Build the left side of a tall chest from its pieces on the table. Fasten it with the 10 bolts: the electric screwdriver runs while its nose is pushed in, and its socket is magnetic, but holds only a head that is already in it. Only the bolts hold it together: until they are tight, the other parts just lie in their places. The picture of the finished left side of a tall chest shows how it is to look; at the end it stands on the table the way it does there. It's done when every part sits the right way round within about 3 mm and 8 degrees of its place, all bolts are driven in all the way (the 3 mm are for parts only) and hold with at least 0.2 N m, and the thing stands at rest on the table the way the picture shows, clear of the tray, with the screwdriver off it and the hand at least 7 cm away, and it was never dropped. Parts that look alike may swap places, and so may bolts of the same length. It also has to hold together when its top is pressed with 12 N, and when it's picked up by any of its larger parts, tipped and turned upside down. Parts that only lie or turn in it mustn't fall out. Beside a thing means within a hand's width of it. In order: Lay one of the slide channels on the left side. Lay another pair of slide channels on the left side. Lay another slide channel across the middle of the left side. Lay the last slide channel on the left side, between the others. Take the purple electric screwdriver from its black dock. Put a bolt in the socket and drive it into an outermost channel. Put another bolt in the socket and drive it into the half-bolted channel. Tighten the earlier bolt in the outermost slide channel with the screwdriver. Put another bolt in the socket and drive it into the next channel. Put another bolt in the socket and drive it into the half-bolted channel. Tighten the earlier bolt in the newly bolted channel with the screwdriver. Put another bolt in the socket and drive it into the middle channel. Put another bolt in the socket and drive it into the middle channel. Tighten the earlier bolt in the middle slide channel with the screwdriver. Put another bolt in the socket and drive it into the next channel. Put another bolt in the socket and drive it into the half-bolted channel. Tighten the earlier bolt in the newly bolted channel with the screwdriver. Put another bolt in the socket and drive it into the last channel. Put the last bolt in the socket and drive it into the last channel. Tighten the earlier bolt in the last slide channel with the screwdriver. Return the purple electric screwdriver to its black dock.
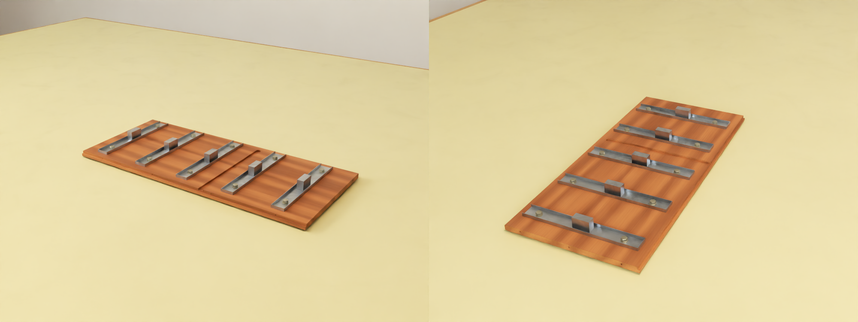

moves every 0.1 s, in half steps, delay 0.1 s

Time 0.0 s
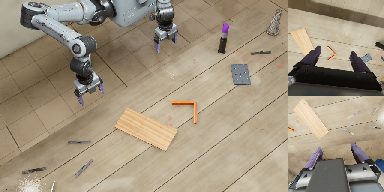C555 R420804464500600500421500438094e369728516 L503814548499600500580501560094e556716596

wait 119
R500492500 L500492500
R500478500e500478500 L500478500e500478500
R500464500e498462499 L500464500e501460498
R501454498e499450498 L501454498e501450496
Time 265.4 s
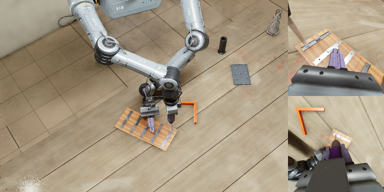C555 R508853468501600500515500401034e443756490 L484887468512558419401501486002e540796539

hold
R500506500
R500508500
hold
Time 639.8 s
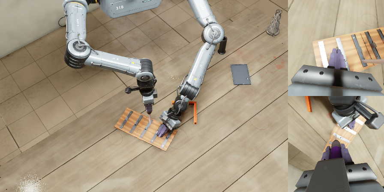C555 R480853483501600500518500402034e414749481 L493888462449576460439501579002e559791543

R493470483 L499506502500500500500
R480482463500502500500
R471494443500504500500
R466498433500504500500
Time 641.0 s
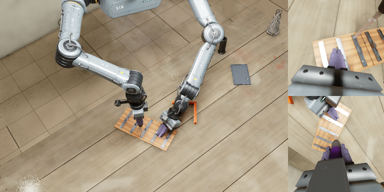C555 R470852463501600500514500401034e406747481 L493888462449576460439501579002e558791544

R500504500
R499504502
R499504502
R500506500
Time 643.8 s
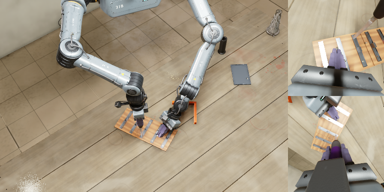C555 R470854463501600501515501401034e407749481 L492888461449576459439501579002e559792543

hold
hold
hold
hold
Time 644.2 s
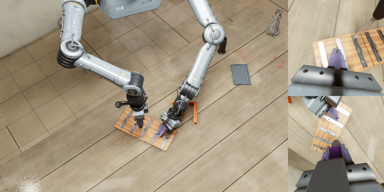C555 R470854463501600501514501401034e407748481 L492888461449576459439501579002e560792543

hold
hold
hold
hold
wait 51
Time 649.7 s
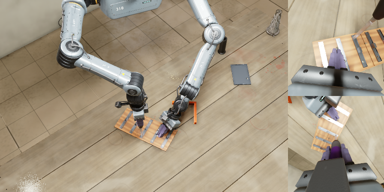C555 R470854463500600501514501401034e407748481 L492888461449576459439501579002e560792543

hold
hold
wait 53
R499504502498498499500
R499502502498494499500
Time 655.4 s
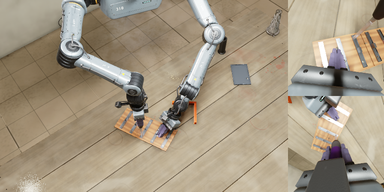C555 R470854463500600500516500401034e407748481 L492888461449576459439501579002e560792543

R498496501501492498500
R498486499
R500470500500500500500
R502450501
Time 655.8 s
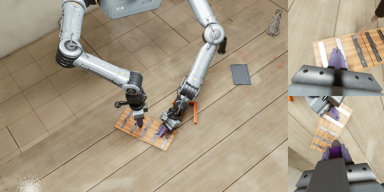C555 R470850463501600501518500402034e406746480 L492888461449576459439501579002e560792543

R501442502500504500500 L501502504
R500434500500506500500 L501490504500500500500
R500438500500504500500 L490478505496500505500
R501454498500504500500 L472470502490500514500
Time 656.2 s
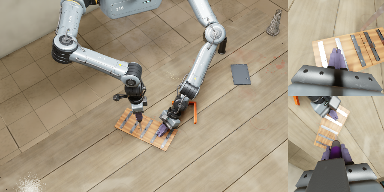C555 R470837463501600500515500401034e403739481 L492886462448575459439501579002e562791544

R500474500 L452472508483500522500
R499490502 L433478513477500528500
L430482510476500530500
L439484507479500527500
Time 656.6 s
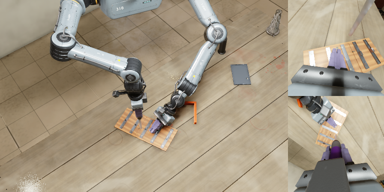C555 R470834463501600500514500401034e403738481 L478880465435556449439501579002e562798550

L456486501484498518500
L468490495493498510500
L481492492496500505500
L494494494
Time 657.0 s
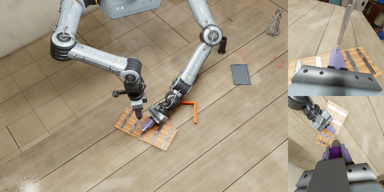C555 R470834463501600500514500401034e403738481 L471878464430545445438501579002e558802552

hold
L500500500
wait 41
L500498500
L500494500
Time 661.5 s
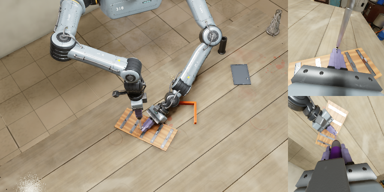C555 R470834463501600500514500401034e403738481 L471878464430545445438501579002e558802552

L500492500
L500492500
L500494500
L500494500
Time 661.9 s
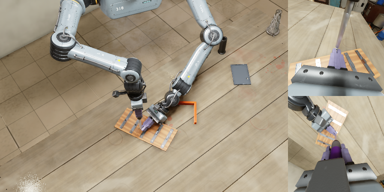C555 R470834463501600500514500401034e403738481 L471876464430545445438501579002e559801552

hold
L501496498
hold
hold
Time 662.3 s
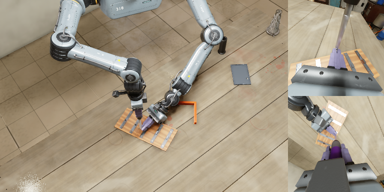C555 R470834463501600500514500401034e403738481 L471875464430545445438501579002e559801552

L500498500
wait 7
L500500500
L501502498
hold
R500498500500498500500
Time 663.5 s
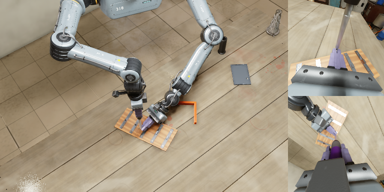C555 R470834463501600500514500401034e403738481 L471875464430545445438501579002e559801552

R500498500500470500500e506486502 L500498500
R500498500500432500500 L500496500
R500496500500412500500
R500498500500406500500e512476502
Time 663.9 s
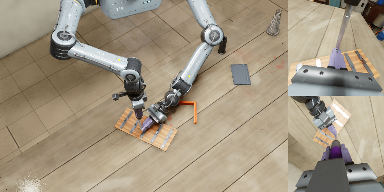C555 R470834463501600500547500412034e404734481 L471875464430545445438501579002e560801552

R500500500500406500500
R500498500500406500500 L501498498
R500498500500406500500 L500500500
R500498500500406500500e517472507
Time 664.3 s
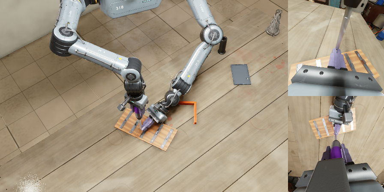C555 R470834463500600501597500474034e406730481 L471875464430545445438501579001e559800552

R500498500499406502500
R500496500499408502500
R498496499500436500500
R498498499500474500500
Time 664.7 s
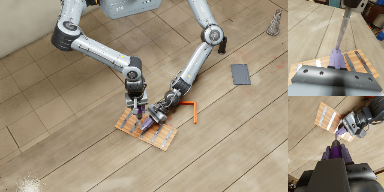C555 R471834464499600501594500534034e409725483 L471875464430545444438501579002e560801552

hold
hold
hold
hold
hold
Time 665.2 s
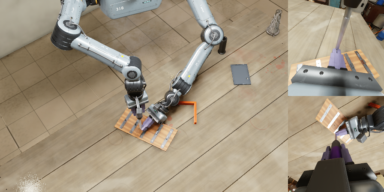C555 R470834464500600501592500539034e409724483 L471875464430545445438501579001e560801552

hold
hold
hold
hold
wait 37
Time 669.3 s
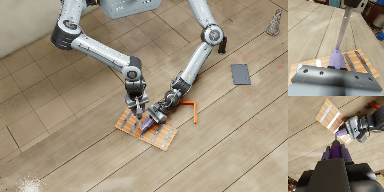C555 R470834464500600501592500539034e409724483 L471875464430545445438501579001e560801552

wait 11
L500500500500500500515
L500500500500500500509
hold
hold
hold
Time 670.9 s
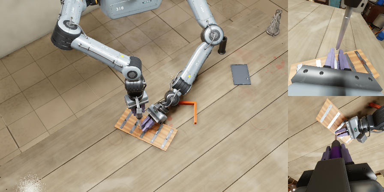C555 R470834464499600501592501539034e409724483 L471875464430545445438501579010e560801552

hold
L502500501
L510498507
L520496517502500501500
L541496529506498500500
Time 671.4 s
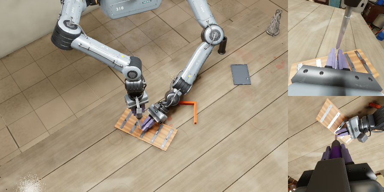C555 R470834464499600501592501539034e409724483 L472875465430545445438501579010e562800553

L562496542510496501500
R500500506500510500500 L579500551522490503500
R500504513500524500500 L586504555532482505500
R497508522500544500500 L588504556538478505500
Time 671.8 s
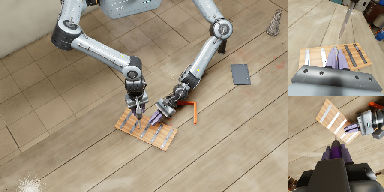C555 R470834465499600501594500533034e409725483 L487874475433552447433490574010e576796563

R496510534500564500500e485516495 L589506558541478504500
R494512542500578500500 L589506556539476503500
R495512544500588500500 L588506556537474503500
R494514546502592501500 L587506558537474503500
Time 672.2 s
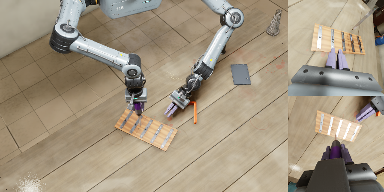C555 R469837472500600500598500482034e404731481 L508876487441565452422469554010e588789573

R494514546502592499500e484528497 L589504558537472503500
R494514546500594500500 L591504557535470502500
R496512547500592500500 L591506559534470500500
R495512543502580501500e492524498 L591506559532470499500
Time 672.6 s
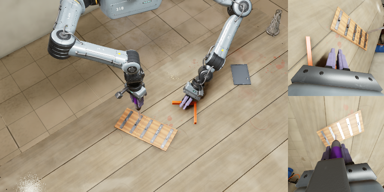C555 R468840484501600500555500416034e401738481 L531877502451578460413456521010e596782584

R494514534502568501500 L589504556532468499500
R497524524500552500500 L589504556532466497500
R499536516500536500500 L591504557531466495500e517464532
R502534509500518500500 L589504556528466496500
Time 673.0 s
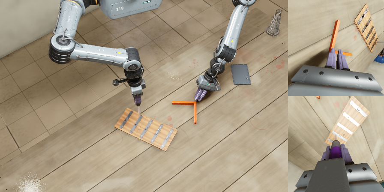C555 R467846489501600500517500401034e401744480 L551878515463587469411457487010e601774593

R499526502 L590502555526464495500
R498514499 L589502558527464494500
L589502558525464493500
L591502557523462492500
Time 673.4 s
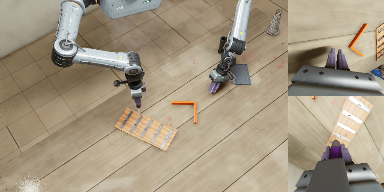C555 R467850490501600500515500401034e402746480 L569878527473593477416465458010e604768601

R500498500 L593502560524460491500
L591502559522460490500
R500498500500502500500 L591502557520462489500
L593504560521462487500
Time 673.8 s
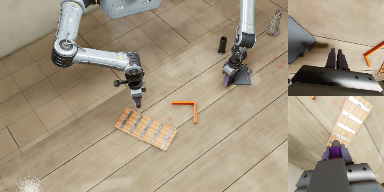C555 R467850490501600500514500401034e402746480 L592879541486598488434482427010e605763607

L591504557519460487500
L582504552515464486500
L570508544512468487500
L551524532509476490500
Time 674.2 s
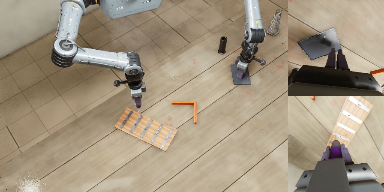C555 R467850490501600500514500401034e402746480 L609879552497600497454496411010e605761610

L532538520506486494500
L514538508
L505530504e498510485
L500516500
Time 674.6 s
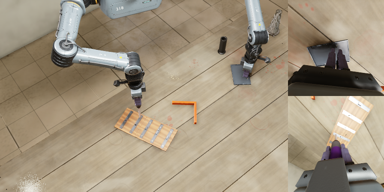C555 R467850490501600500514500401034e402746480 L615887556501600501463501407010e604765606

hold
hold
L499500502
hold
hold
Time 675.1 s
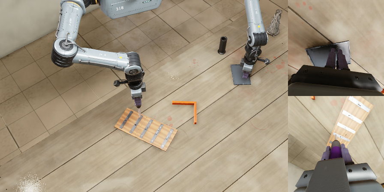C555 R467850490501600500514500401034e402746480 L615888556501600501463501407010e604765606

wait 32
R500502500 L500502500
R500504500 L501506498500498500500
R500504500 L500510500
R500502500 L500510500
